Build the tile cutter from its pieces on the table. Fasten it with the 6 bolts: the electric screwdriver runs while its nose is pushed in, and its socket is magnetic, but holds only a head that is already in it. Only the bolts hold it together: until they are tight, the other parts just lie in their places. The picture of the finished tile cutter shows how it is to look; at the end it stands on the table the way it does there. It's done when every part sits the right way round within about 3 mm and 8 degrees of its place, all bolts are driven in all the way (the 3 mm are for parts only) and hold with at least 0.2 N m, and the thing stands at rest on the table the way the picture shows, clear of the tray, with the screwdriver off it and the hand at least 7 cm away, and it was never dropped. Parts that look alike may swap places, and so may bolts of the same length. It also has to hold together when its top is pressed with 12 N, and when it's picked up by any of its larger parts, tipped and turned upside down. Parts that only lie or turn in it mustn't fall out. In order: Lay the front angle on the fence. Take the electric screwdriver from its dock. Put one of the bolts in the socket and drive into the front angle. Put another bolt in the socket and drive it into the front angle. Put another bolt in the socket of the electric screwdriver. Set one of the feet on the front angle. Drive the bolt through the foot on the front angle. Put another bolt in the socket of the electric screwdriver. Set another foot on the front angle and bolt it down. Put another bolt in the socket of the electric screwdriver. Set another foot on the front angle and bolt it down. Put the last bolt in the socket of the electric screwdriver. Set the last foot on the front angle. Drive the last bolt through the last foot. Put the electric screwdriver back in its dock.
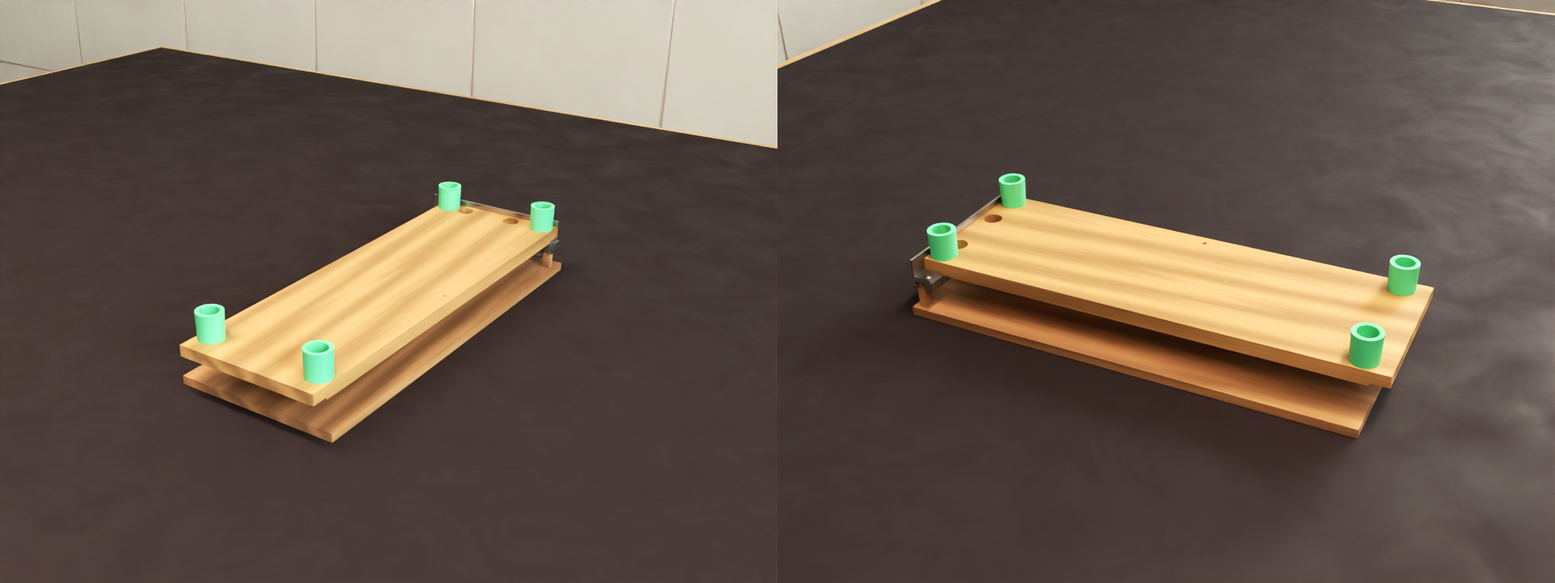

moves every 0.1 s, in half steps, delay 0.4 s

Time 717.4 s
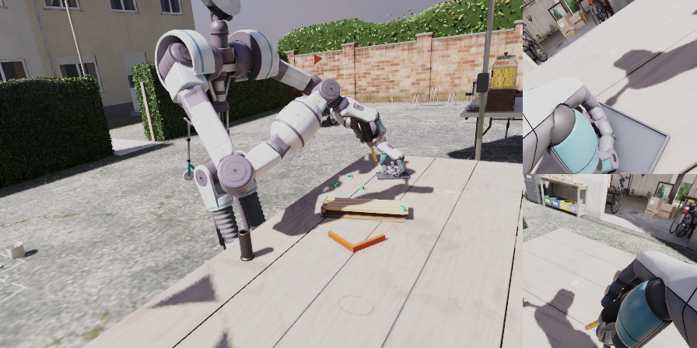C518 R596578574522593531589494454024t524536653i534579653m509582653e471585519 L645647650500600494426504567000t524450631i528433634m509446584e565535747

hold
hold
Li500501500
Lt500499500
hold
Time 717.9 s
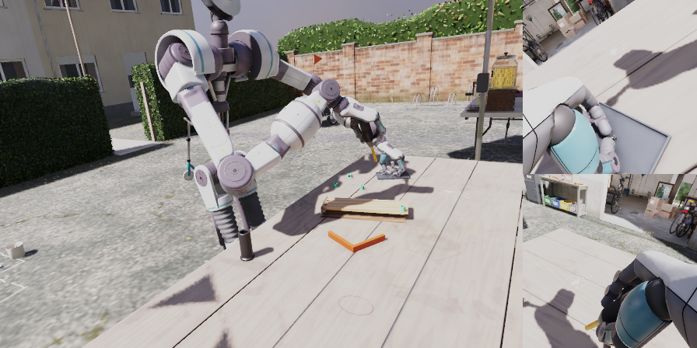C518 R596578574522593531589494454024t524536653i534579653m509582653e471585519 L645646650500600494426504567000t524455632i527428634m509446584e565535747

hold
Lt500499500
hold
hold
hold
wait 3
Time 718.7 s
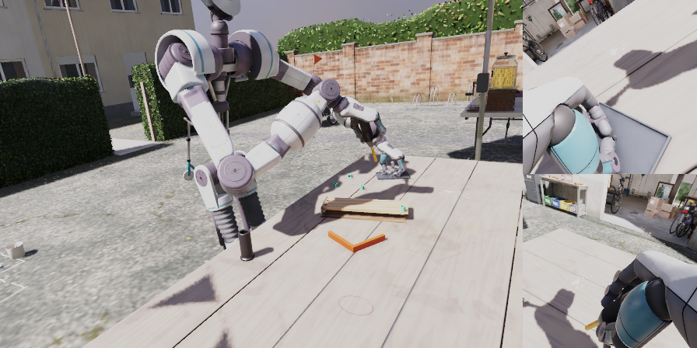C518 R596578574522593531589494454024t524536653i534579653m509582653e471585519 L645646650500600494426504567000t524454632i527429634m509446584e565535747

hold
Rm499486494
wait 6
Rt501526491
hold
hold
hold
hold
hold
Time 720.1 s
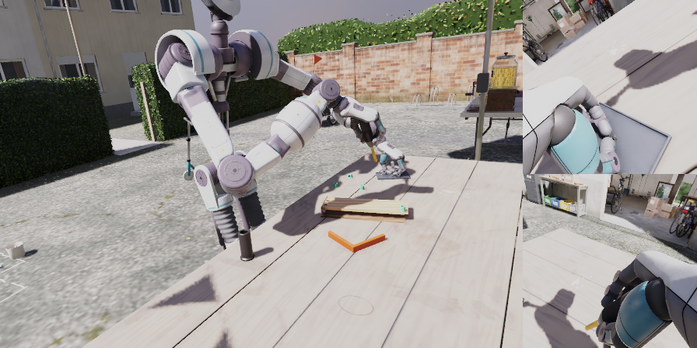C518 R596578574522593531589494454024t524536653i533579653m508582653e471585519 L645646650500600494426504567000t524454632i527429634m509446584e565535747

hold
hold
hold
hold
hold
Li500501500
hold
hold
hold
hold
hold
Rm500487495
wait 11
L499502502
hold
L500504500t500501501i500499501m500500509
Lt500500501i500501500m500500508
L498502499t500497499i500502499m500500503
Rt501526491 Lt500496499i500504499m500500496
L500502500m500500496
Li500502500m500500496
Lt500498500i500502500m500500496
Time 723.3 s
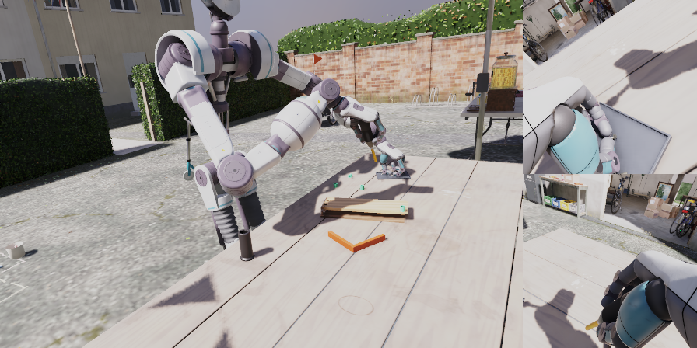C518 R596578574522593531589494454024t523536653i533579653m508582653e471585519 L645646650500600494426504567000t524454632i527430634m509446591e565535747

L500502500t500500501i500500501
Lt500499500i500501500m500499497
hold
Lm500499500
Lm500500501
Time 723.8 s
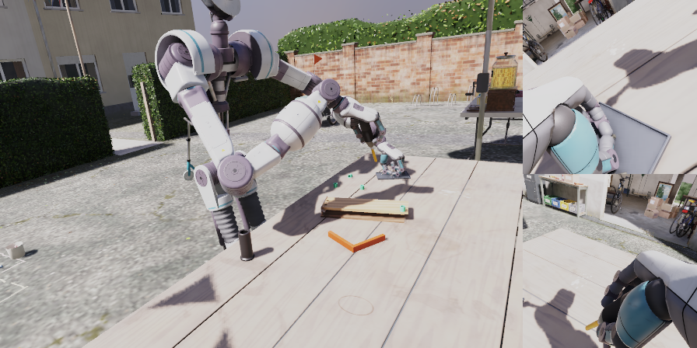C518 R596578573522593531589494454024t523536653i533579653m508582653e471585519 L645647650500600494426504567000t524451631i528433634m509446584e565535747

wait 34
Rt500526491
hold
hold
hold
hold
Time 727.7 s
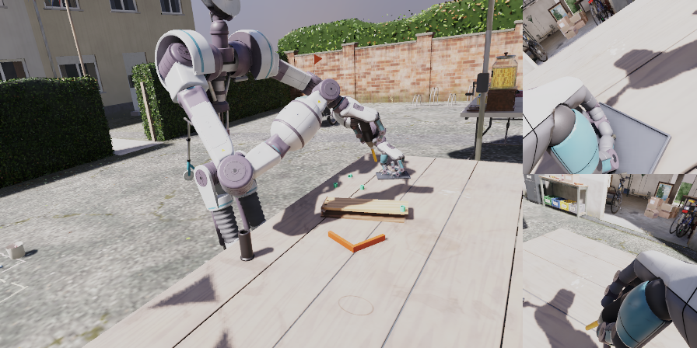C518 R596578574522593531589494454024t523536653i533579653m508582653e471585519 L645647650500600494426504567000t524451631i528434634m509445583e565535747

hold
hold
Rt501526491
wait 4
L500496500
L499480498
Rt502526491 L494462490497500503500
L485452473487498509500t500498500i500502500
Ri498489496 L471454455479496515500i500502499m500500499
L464464441474494520500t501497499i501503499m500500498
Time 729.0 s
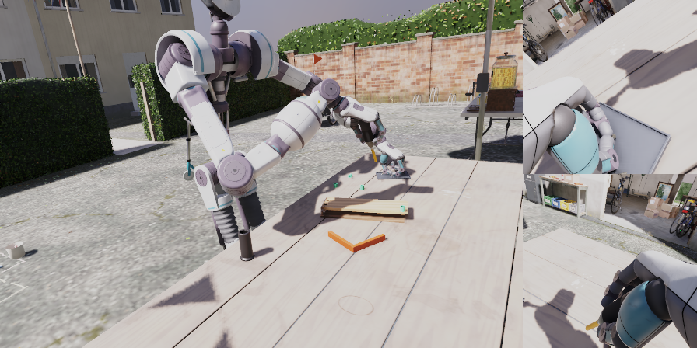C518 R596578574522593531589494454024t523536653i533579653m508582653e471585519 L645646650500600494426504567000t524451632i528434634m509445583e565535747

L461472429471494523500t501496498i501503498m500500497e504512495
L459478429470496525500m500499497
L457480430470496527500
L462474427468494525500i500503499
L457480428468494525500m500500499
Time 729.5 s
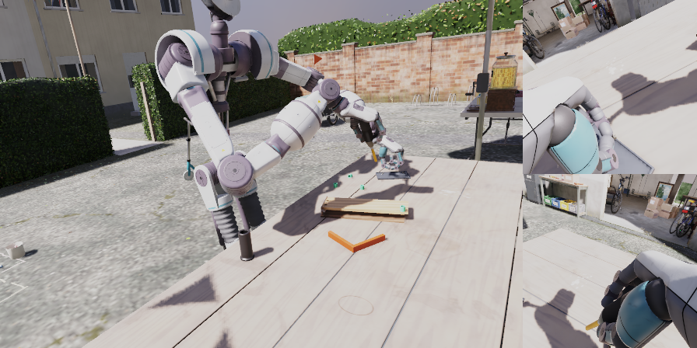C518 R596578574522593531589494454024t523536653i533579653m508582653e471585519 L639635638489597478423506564000t524450632i528434634m509445582e566530748

L457484428468494525500
L461478429469494523500
L459480431468494525500
L457482430468494525500
L455484430470494525500
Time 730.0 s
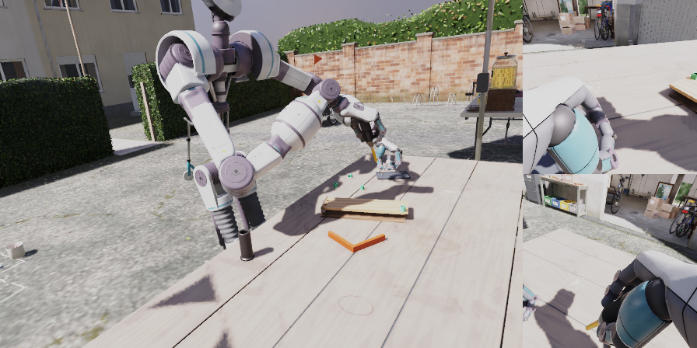C518 R596578574522593531589495454024t523536653i533579653m508582653e471586519 L628629620471584455420504559000t524450632i528434634m509444579e565537746

R500500500 L457484428471494523500
R503508503 L462484434471496521500
R507518506 L468486444476496518500
R508518508 L476490458482496514500
R507514506 L486492474487498509500e482528483
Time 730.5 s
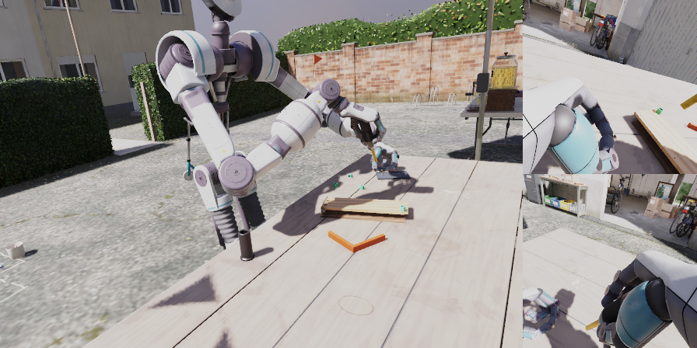C518 R596578574522593531589494454024t523536653i533579653m508582653e471586519 L616623600458560432416501554000t524450632i528435634m509444579e557556741

L492498490
R499500502 L499498498
hold
hold
hold
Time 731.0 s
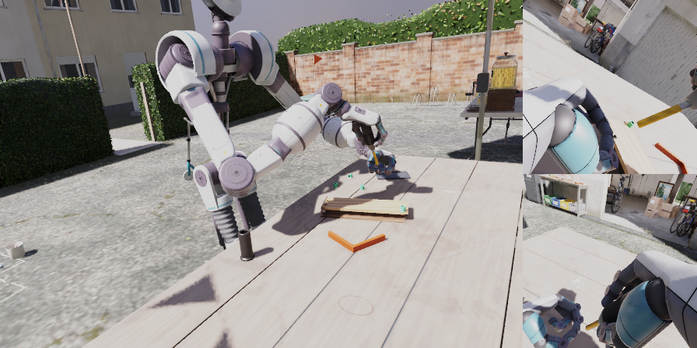C518 R597582575522593531589495454024t523536653i533579653m508582653e471587521 L608619587452539421414498551000t524450632i528435634m509444579e548572733

hold
R500498500499500502500
hold
hold
hold
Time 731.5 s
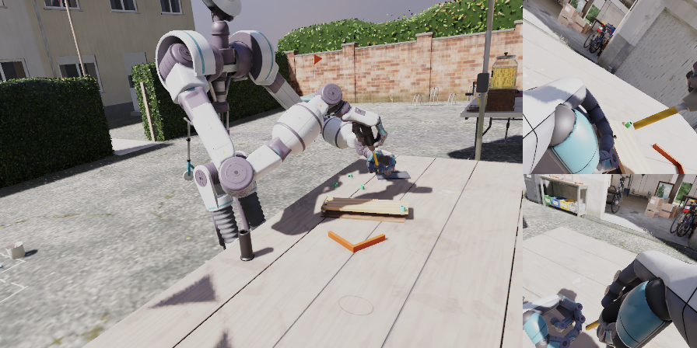C518 R597582575522593531589494454024t523536653i533579653m508582653e471587521 L608618586452539421414498551000t524450632i528435634m509444579e548572733

hold
hold
hold
Lt501495498
hold
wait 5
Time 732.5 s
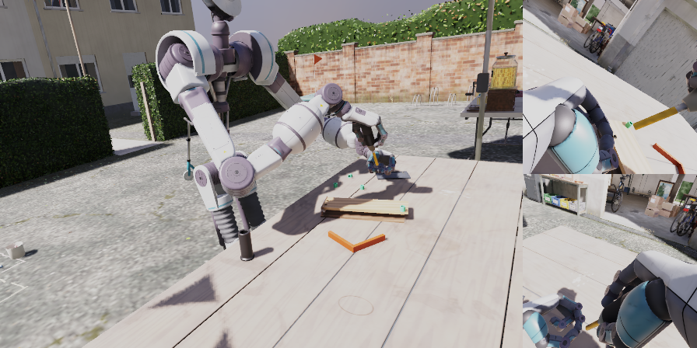C518 R597582575521593531589495454024t523536653i533579653m508582653e471587521 L608618586452539421414498551000t524450632i528434634m509444579e548572733

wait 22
Li500502499
hold
hold
hold
hold
hold
hold
hold
hold
hold
hold
hold
hold
L505496512
R498496499 L515490527502500499500
R496494499 L527494547510504494500
L536502559518508488500t501495497
R498496499 L538510564524512482500
R498496499 L537510562527514478500
R499494498 L538506560529516477500e546426523
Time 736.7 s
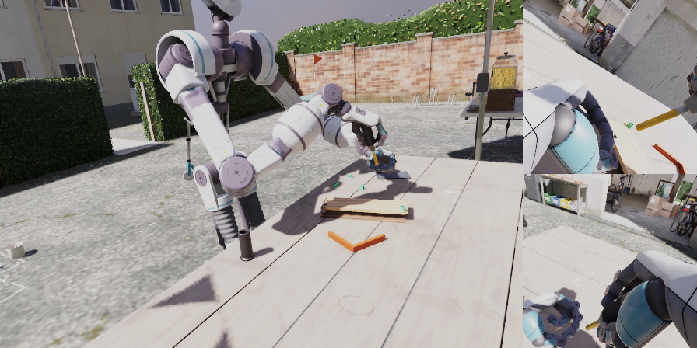C518 R597582575521593531589495454024t523536653i533579653m508582653e471587521 L610618589453539421414498551000t524450633i528434634m509444579e548570734

R499492498 L539500561529516477500
R497492497 L539496562527514476500
L533502563527514476500
R496494499 L535496561526514474500
R497492497 L538494560526514474500i500502500
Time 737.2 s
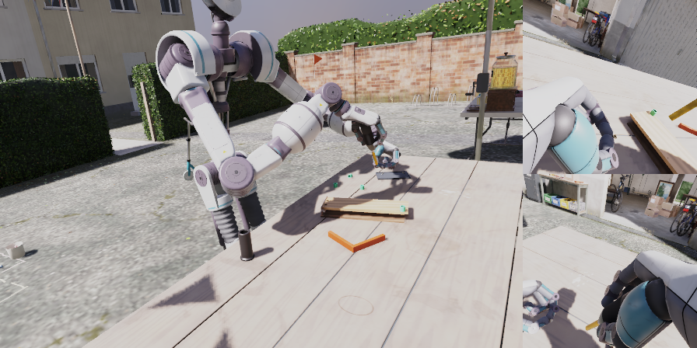C518 R597581575521593531589495454024t523536653i533579653m508582653e471587521 L619620606453562437420500560000t524450633i528434634m509444579e557555741

R497494497 L536496559526514474500
R499496498500500500500 L536498559524516471500e517442513
R498494499 L533508561524516471500i500503499
R498494499 L533524563522514471500
R496498499500500500500 L529550562522514471500
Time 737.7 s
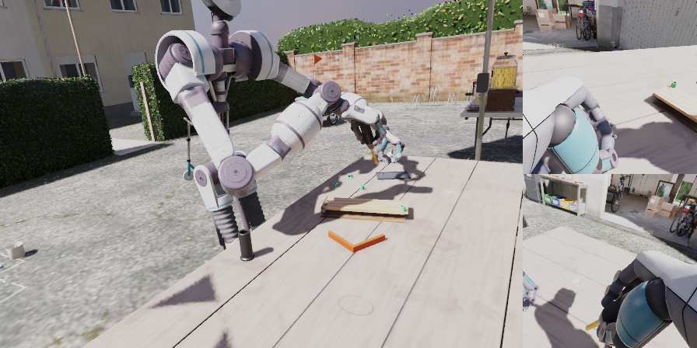C518 R596580574521593531589495454024t523536653i533579653m508582653e471586520 L630621623464585460429502570000t524450633i528434634m509444579e564539746

R499494498 L532564558521514470500
R499492498 L528570549516512473500
L521572539512508480500
R496496499 L512562526509504488500
R497494497 L505546512
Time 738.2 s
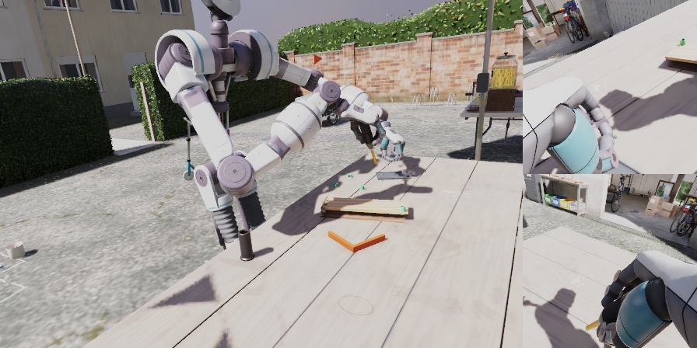C518 R596580574521593531589495454024t523536653i533579653m508582653e470586520 L640627641485598484440504580000t524450633i528434635m509444579e566529749

L501524502
L498510499
hold
hold
hold
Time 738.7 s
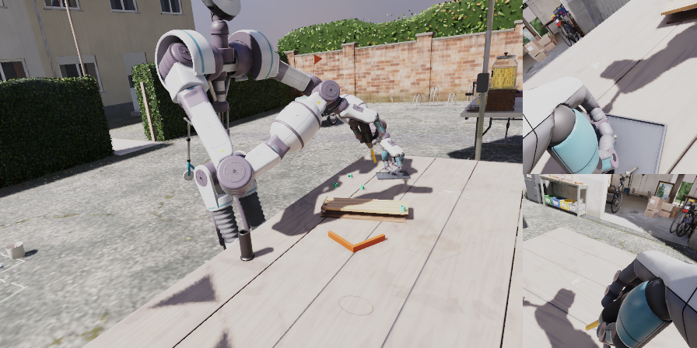C518 R595579574522593531589495454024t523536653i533579653m508582653e470586520 L645644650499600494446505584000t524450633i528434635m509444579e564537747

L500500500
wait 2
L500500500
L500502500
L500504500
Ri498489497 L500506500
L498506499
L500498500
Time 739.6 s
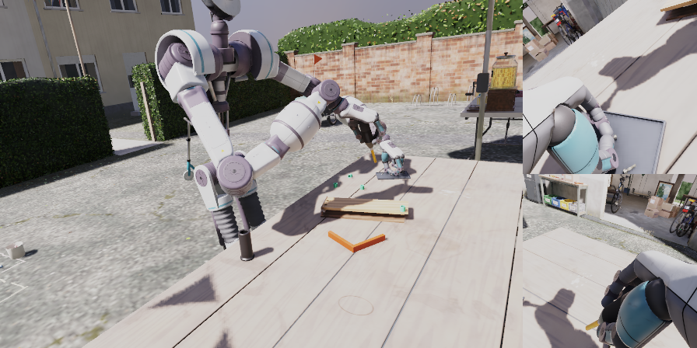C518 R595578573522593531589495454024t523536653i533579653m508582653e470585520 L645645650499600494446504584000t524450633i528434635m509444579e564538746

L502494499i500502500
L502494499t501497498i500501500m500500502
Lm500501503
Lt500497499m500501503
Li500502500m500501503
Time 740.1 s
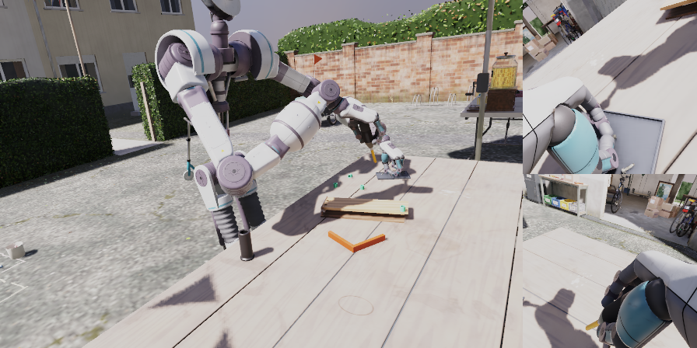C518 R595579573521593531589495454024t523536653i533580653m508582653e470585520 L645646650499600494446504584000t524450633i528434635m509444579e564539746

L500500500
L501498498499502498500t500499499i500501499m500500501
Lt500500499i500500499m500500499
L500498500
hold
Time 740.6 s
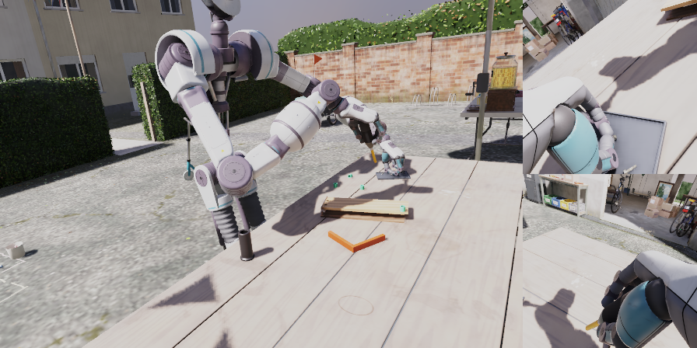C518 R595578573522593531589495454024t523536653i533580653m508582653e470585520 L645645650499600494446504584000t524450633i528434635m509445582e564539746

Lt500501500i500499500
Li500498500
Lt500505500i499495500
Lt500506500i499494500m500500505
Li499495501m500500507
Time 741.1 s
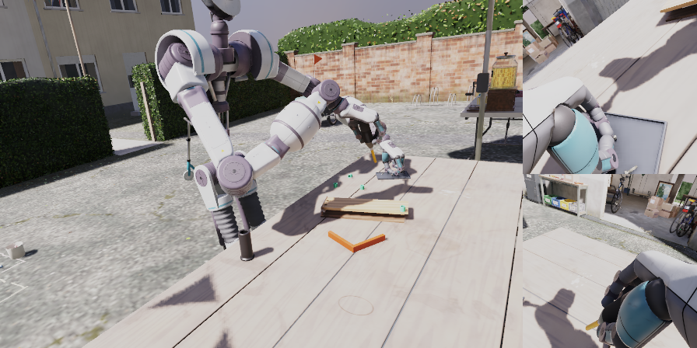C518 R595578573522593531589495454024t523536653i533580653m508582653e470585520 L646645650500600493447506585000t524450633i528434635m509445582e564539746

Lt500503501m500500508
Lt500502501i499498501m500500506
Lt500502501i500498500m500500503
Lm500500502
Lt500501500
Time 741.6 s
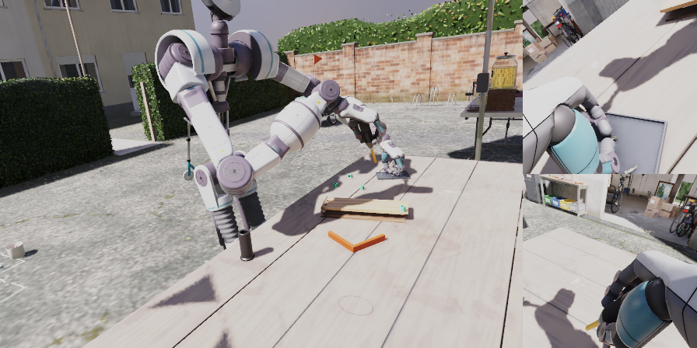C518 R595578573522593531589495454024t523536653i533580653m508582653e470585520 L646645650500600494447506585000t524456633i527428635m509446586e564539746

L502494501
L505480504
L511468507
L510466509
L507476506499500502500
